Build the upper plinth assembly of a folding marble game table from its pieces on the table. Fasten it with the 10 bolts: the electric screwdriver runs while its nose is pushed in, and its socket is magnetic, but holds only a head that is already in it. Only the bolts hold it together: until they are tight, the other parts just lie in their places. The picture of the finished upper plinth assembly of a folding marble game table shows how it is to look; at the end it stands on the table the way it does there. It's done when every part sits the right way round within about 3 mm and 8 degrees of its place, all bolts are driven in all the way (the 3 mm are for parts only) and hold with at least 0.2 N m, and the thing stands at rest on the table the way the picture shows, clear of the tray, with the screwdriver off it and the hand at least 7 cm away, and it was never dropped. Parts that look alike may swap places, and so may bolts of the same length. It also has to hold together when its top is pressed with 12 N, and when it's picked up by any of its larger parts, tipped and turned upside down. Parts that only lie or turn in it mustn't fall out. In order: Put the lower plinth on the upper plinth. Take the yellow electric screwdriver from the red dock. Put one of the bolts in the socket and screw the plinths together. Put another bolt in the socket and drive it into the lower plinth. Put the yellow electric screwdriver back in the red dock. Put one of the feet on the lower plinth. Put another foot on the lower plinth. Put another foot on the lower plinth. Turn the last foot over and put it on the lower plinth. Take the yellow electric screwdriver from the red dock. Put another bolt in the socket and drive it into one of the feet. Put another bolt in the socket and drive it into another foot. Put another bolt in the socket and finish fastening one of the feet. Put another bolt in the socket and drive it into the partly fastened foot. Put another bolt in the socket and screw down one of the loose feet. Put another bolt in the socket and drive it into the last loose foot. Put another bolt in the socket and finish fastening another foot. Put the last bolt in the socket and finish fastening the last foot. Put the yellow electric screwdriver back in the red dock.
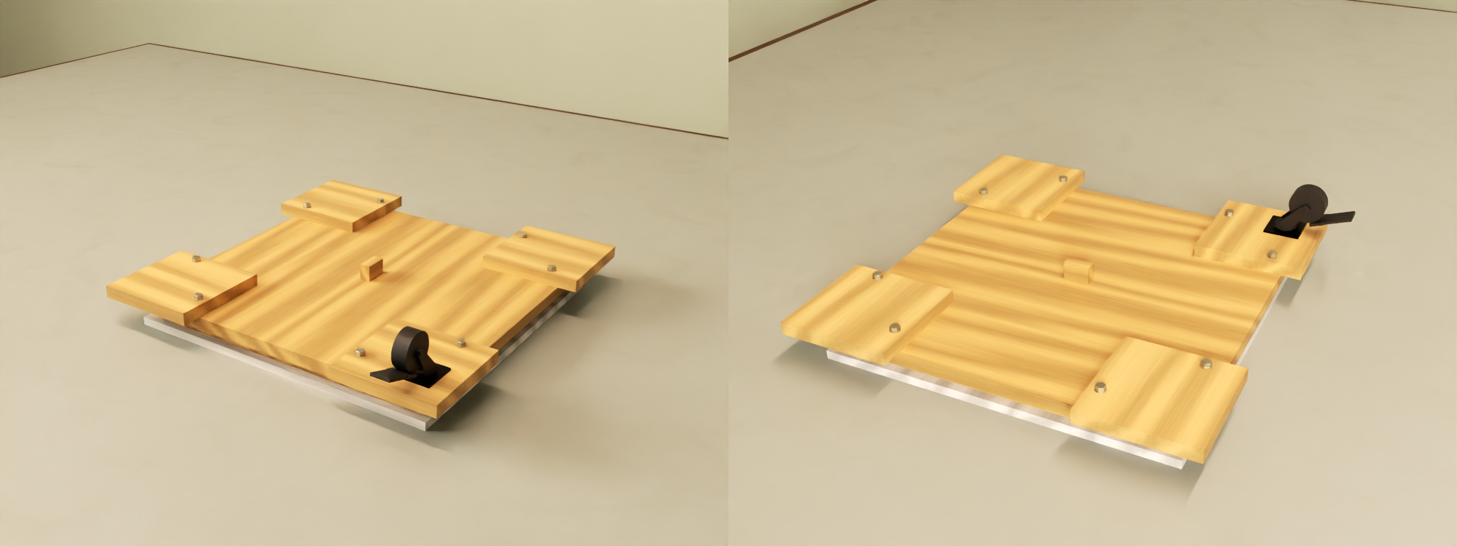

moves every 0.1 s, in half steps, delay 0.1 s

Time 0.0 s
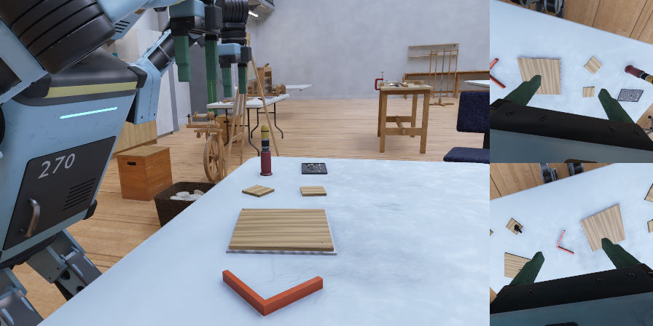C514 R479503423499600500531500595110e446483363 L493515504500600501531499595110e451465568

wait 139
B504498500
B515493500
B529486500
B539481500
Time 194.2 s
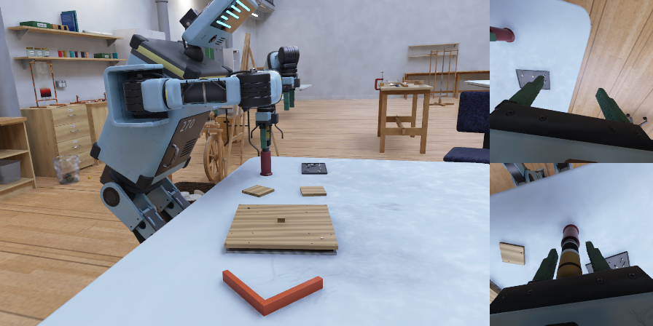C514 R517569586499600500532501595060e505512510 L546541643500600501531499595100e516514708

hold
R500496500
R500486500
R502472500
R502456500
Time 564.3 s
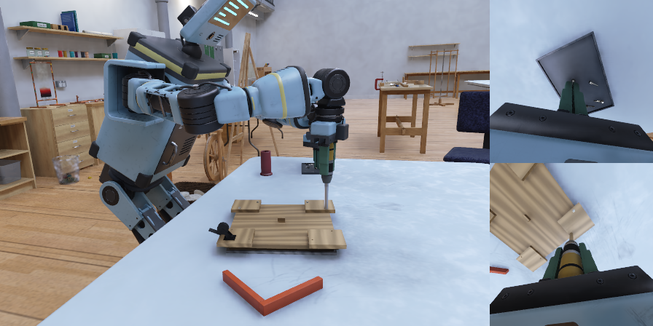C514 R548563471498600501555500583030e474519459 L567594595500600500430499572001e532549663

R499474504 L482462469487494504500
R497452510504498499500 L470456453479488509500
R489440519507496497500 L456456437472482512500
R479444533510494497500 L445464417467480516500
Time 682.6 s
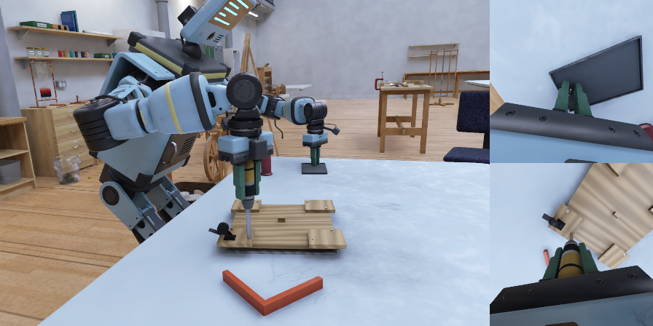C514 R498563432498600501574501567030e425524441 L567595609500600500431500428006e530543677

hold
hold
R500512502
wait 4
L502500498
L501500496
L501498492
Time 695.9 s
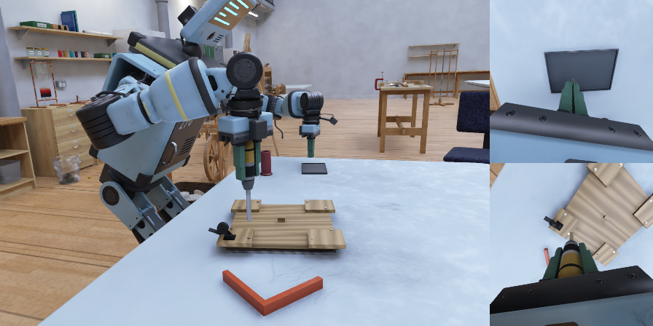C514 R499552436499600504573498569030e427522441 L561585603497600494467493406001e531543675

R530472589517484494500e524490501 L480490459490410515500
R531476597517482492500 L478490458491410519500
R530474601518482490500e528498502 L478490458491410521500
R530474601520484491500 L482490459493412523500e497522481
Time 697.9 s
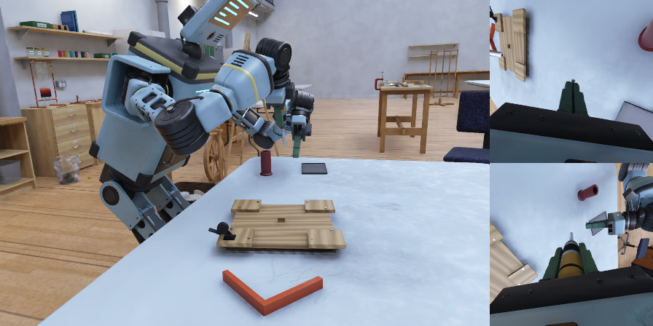C514 R525536519513584552526446580030e463529453 L540573557481581444507558581001e520569647

L482490459504430559500
L480490459505432561500
L480488459505436563500
L482486459505438561500
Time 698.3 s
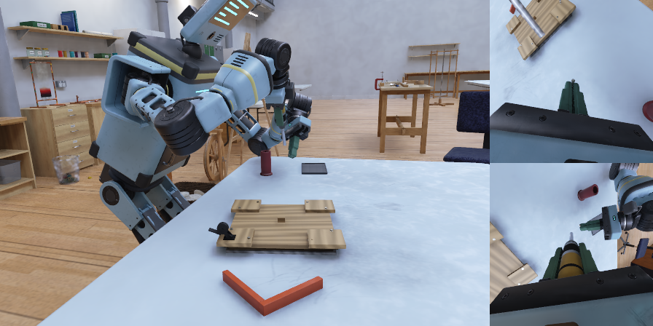C514 R525536519513584552526446580030e463529453 L536571548478573435443544569001e514575638

L484486459506444557500e473514460
L487484466503456547500
L490486472503466535500
L492486483501480520500
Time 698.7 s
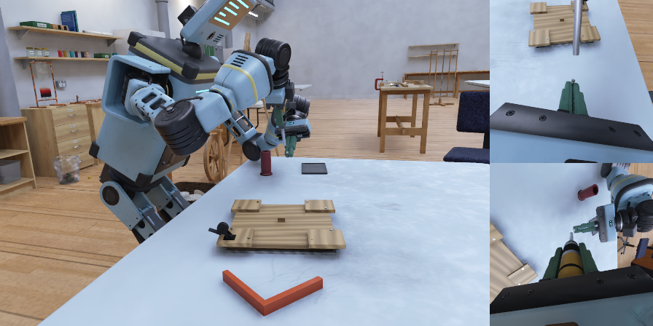C514 R525536519513584552526446580030e463529453 L532567540477566429409510539001e508578629

L495488489501490510500
hold
hold
hold
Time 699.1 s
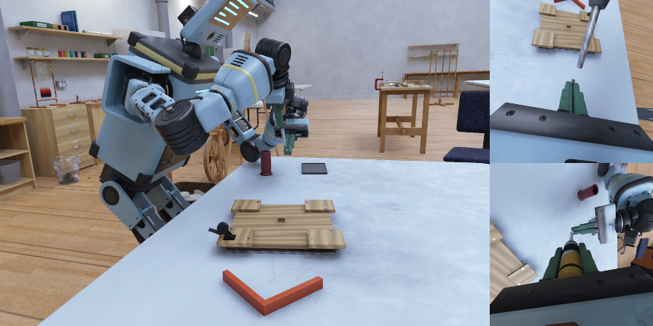C514 R525536519513584552526446580030e463529453 L531565537477564427404500530001e507578626

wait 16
R503508507
R510520514
R510524516
R508516511
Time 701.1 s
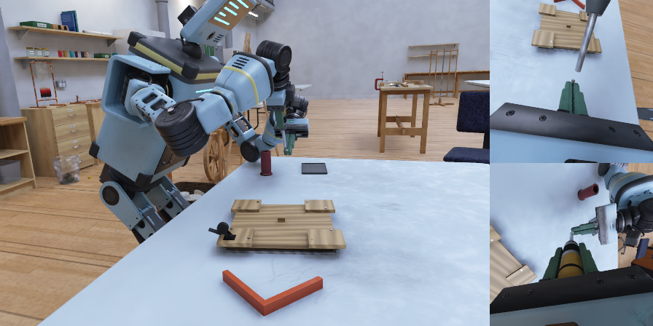C514 R526538521513584552526446580030e464530454 L531565537477564427405500530001e507578626

R503508507
hold
R500500500
hold
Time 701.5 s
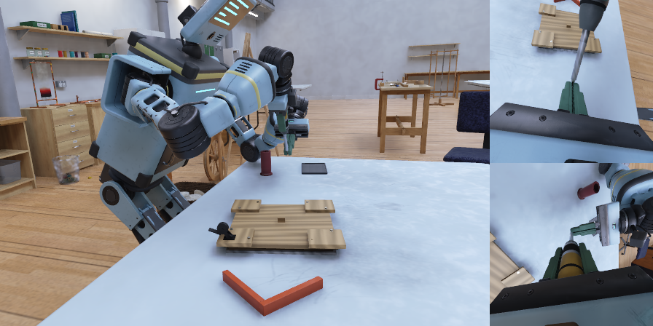C514 R527540522513584552526446580030e465531455 L531565537477564427405500530001e507578626

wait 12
R500502502
R501506504
R501510506
R501510506
R501508506
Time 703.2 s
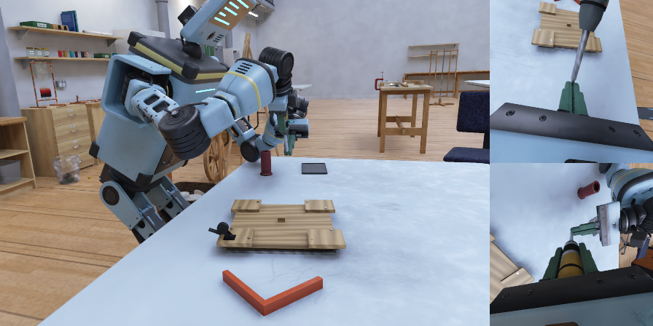C514 R527541523513584552526446580030e465532455 L531566537478565427405500530001e507578626

hold
R501506506
hold
R501508504
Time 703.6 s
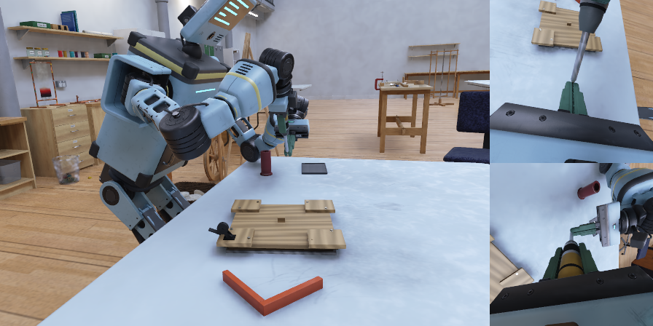C514 R527542523513584552526446580030e465532455 L531566538478565428405500530001e507578626

hold
R501506504
R501506506
R501508506
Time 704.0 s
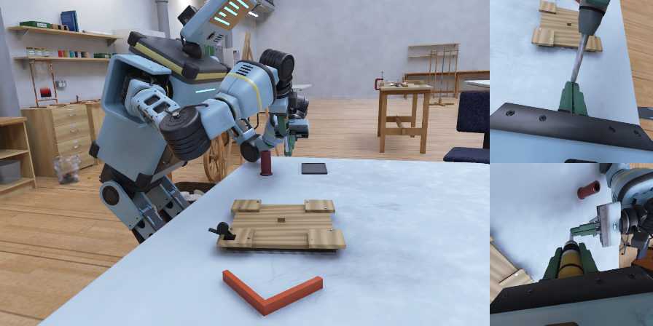C514 R527542523513584552526446580030e465533455 L531566538478565428404500530001e507578626

hold
hold
R501508504
hold
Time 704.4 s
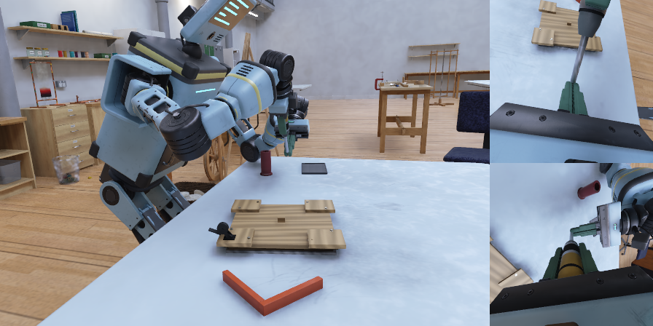C514 R528543524513584552526446580030e465533455 L531566538478565428404500530001e507578626

hold
R499504504
hold
Re507522511
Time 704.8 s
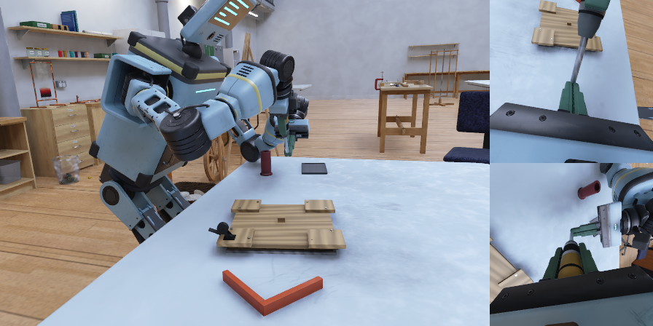C514 R528543524513584552526446580030e465533455 L531566538478565428404500530001e507578626

hold
R500500502
R498494498502500498500 L499494496498500500510
R498494500502500498500
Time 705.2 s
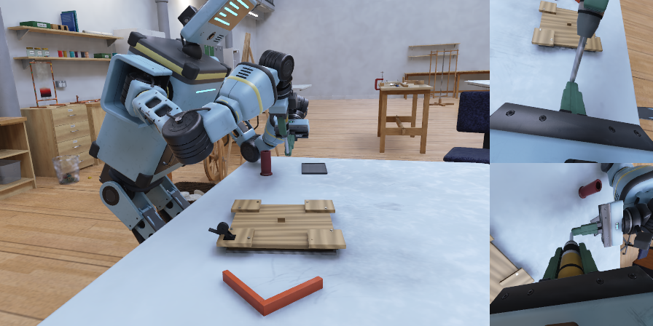C514 R528543523513585551526447581030e466535457 L531566538478565427404500530000e507578626

hold
L498498498
hold
R500496498
